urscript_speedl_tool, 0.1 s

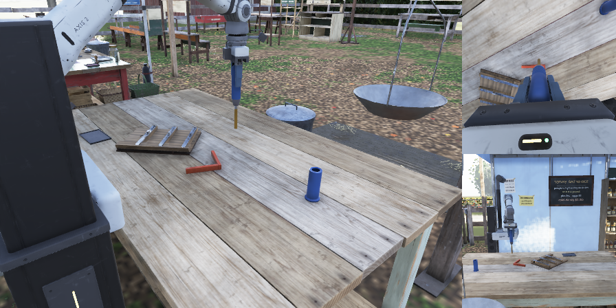R 18 260 1105, -1 100 0, 29 1 -96, 32. Base. Camera 578, 0 44 90, 100 0 0

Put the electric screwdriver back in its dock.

speedl(in_tool([0.105, 0.191, -0.025, -0.04, 0.02, 0.00]), a=5)
rq_move(255)
set_base([0.000, 0.000, 0.00])
